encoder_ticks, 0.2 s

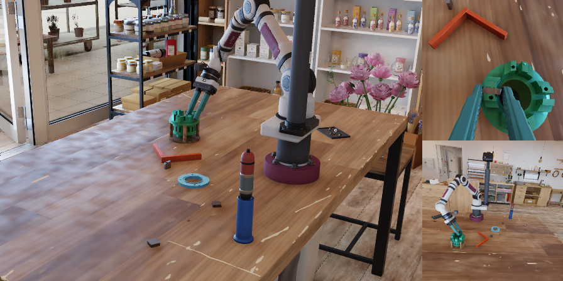R joints 30 45 92 18 72 28, 416 -88 94, 12 56 -82, 98 -21 0, 28. Camera -580 1514 665, 47 -82 -33, -86 -51 3
2388,2565,3093,2254,2862,2365,28

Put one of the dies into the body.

2387,2568,3085,2251,2867,2368,28
